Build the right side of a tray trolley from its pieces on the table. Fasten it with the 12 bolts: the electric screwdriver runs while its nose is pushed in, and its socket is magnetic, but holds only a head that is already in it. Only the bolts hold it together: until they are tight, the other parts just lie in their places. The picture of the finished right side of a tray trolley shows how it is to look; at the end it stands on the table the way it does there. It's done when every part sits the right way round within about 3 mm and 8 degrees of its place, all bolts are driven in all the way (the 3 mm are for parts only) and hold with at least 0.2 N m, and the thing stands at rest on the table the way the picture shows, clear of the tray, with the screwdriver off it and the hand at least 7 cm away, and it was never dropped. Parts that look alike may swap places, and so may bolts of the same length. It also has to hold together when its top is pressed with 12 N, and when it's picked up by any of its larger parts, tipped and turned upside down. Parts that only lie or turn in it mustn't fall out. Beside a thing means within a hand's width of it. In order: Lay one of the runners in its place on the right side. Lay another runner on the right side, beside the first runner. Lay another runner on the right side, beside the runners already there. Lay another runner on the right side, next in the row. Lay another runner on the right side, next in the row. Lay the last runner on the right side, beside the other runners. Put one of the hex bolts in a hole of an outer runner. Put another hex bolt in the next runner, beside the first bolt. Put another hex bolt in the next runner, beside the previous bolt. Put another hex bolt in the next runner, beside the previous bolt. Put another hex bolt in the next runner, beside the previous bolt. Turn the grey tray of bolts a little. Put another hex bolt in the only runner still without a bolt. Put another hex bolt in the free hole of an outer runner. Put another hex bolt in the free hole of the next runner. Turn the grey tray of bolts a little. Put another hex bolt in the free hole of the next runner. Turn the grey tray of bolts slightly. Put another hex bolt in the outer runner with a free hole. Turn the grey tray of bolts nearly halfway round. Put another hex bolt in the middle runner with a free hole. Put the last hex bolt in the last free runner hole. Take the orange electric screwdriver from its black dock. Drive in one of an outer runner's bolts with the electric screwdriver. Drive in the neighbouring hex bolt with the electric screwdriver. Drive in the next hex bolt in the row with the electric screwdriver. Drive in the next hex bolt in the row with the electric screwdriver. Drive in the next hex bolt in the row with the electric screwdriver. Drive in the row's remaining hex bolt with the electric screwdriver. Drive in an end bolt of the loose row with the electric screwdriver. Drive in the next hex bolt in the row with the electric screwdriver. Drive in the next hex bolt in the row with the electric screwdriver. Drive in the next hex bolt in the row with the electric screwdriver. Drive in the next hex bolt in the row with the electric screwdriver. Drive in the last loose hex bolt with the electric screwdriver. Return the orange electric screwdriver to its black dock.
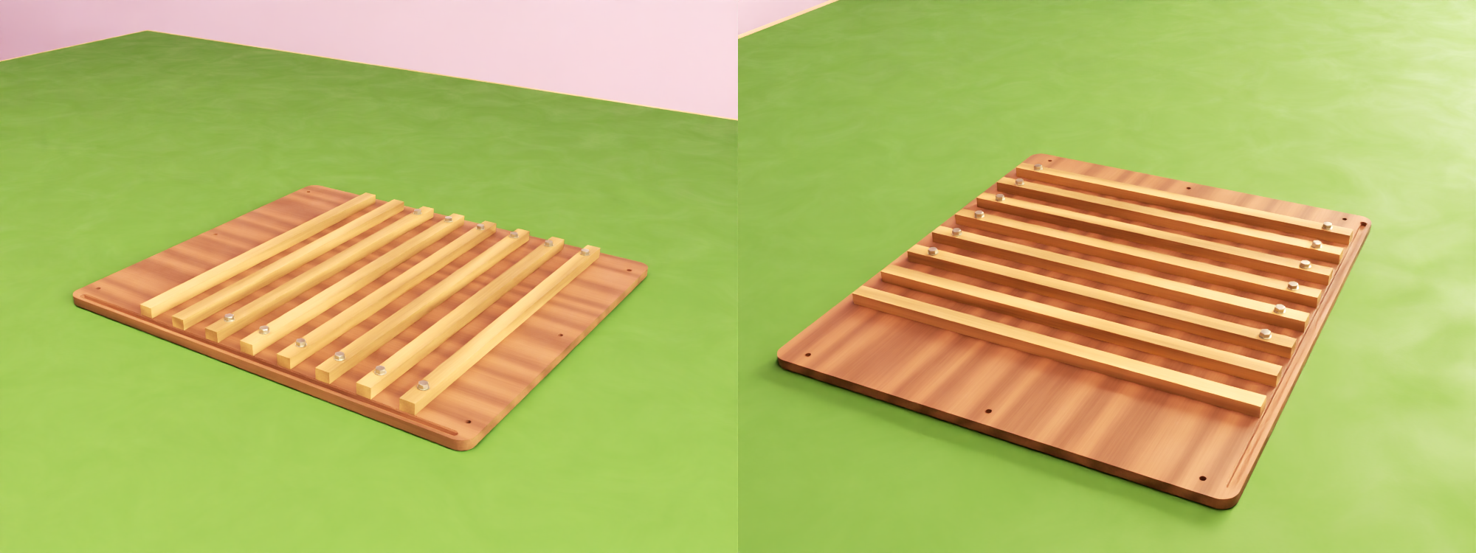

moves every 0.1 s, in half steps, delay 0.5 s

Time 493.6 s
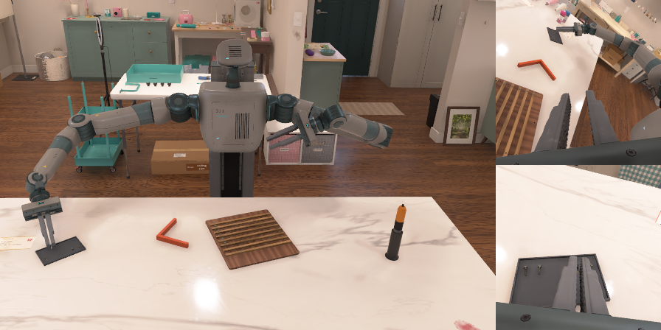C526 R330742565541551425411506455006e322683694 L521669634409542496467435569025e641680684

R617474527526516490500
R619474528526518490500
R620474530526520490500
R622478532526522490500e512500452
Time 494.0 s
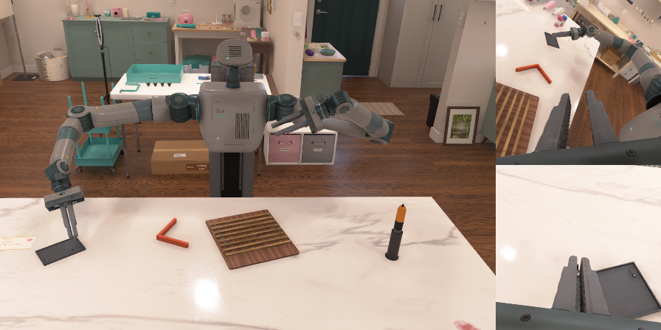C526 R350736569538560429408518466006e320675699 L525657635409542497467435569025e641675683

R626480531526522490500
R626480529525522492500
R626484529525524492500
R624488529525524492500
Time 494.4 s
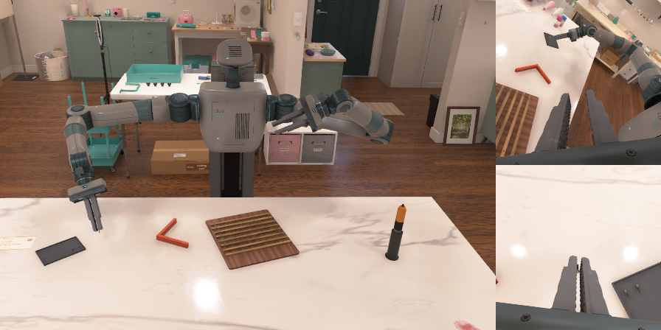C526 R371732574535569436406528479006e320674697 L525657635409542497467435569025e641674683

R624490529525524492500
R626490529525524492500e557506389
R627492528525526494500 Le500496500
R629496528526526496500
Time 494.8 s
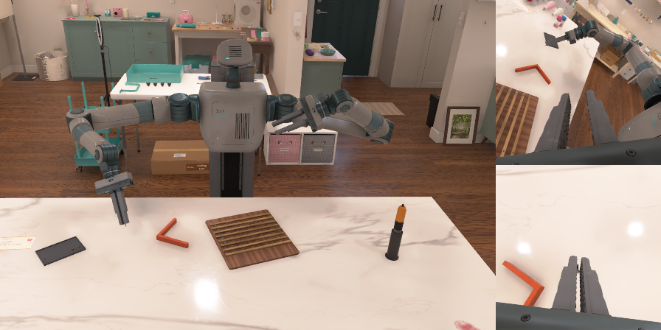C526 R394729580530577443406535498006e323674688 L525657635409542497467435569025e641674683

R629498528524526497500
R628500530524526497500
R626500531524528497500
R624500533524528497500
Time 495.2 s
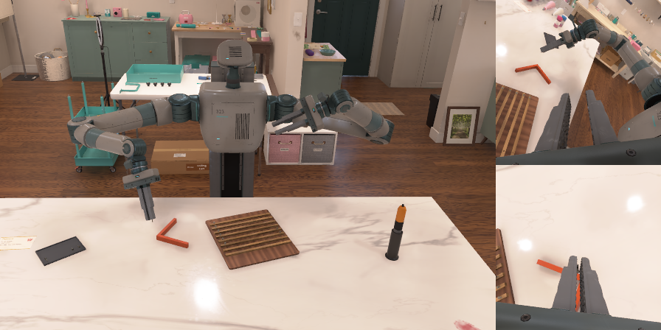C526 R417727585526584451409538518006e330676671 L525657635409542497467435569025e641675683

R626504533522528499500
R626506533520528499500
R628510530521528501500
R626510531521528501500e640502429
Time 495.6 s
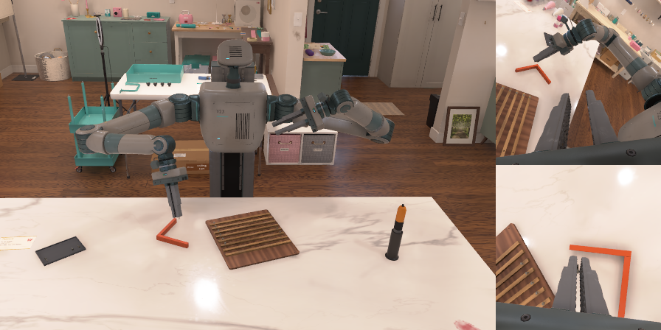C526 R440727590520590461415536539006e346676649 L525657635409542497467435569025e642674683

R624510529519528502500
R622514532518528500500
R620518530517530502500
R620520530517530502500
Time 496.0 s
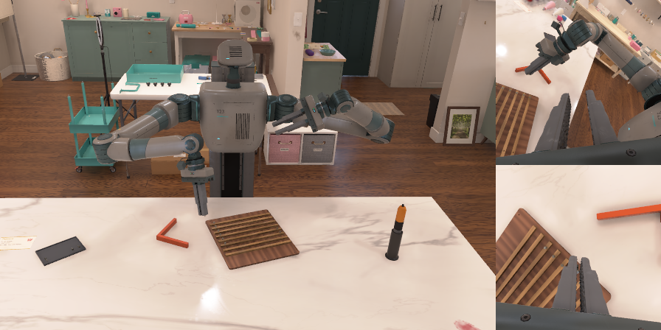C526 R464728596515595471424529558006e368678631 L525657635409542497467435569025e642674684

R622520530517530504500
R624520529517528504500
R620522530515528505500
R609524529513526505500
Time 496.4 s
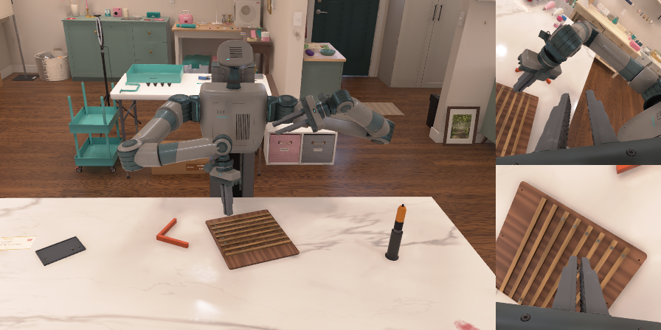C526 R487731601509598481436520574006e394678619 L526657635409542497467435569025e642674683

R592526526511522504500
R570530521509516502500
R549530516504512501500
R525530509
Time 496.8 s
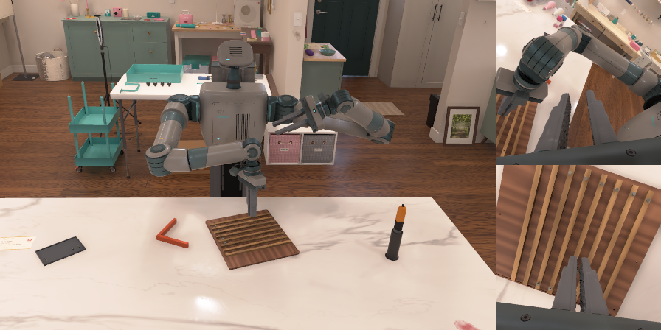C526 R509735606503600492450508586006e421680615 L526657635409542497467435569025e642674683

R509524504
R500516502
R498508502
hold
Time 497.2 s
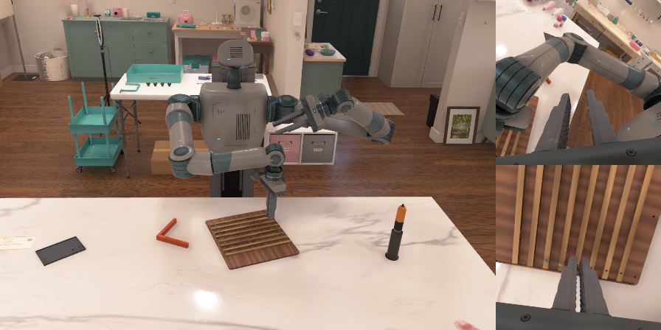C526 R526740611499600499462500592006e441683617 L526657635409542497467435569025e642674683

R498500502
hold
R498498500502500500500
hold
